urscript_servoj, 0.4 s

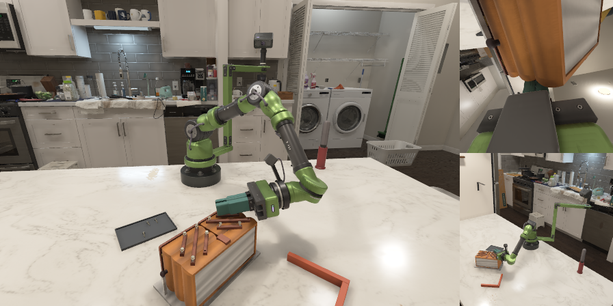R joints -4 58 -25 82 -83 113 -81, 342 -264 131, -68 -72 -15, 72 -69 3, 6. Camera 634 -599 417, -59 74 -33, 78 62 0
servoj([-0.0702, 1.0135, -0.4426, 1.4290, -1.4454, 1.9740, -1.4160])
rq_move(239)

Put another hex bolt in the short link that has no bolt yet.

servoj([-0.0718, 1.0154, -0.4414, 1.4258, -1.4427, 1.9758, -1.4175])
rq_move(255)
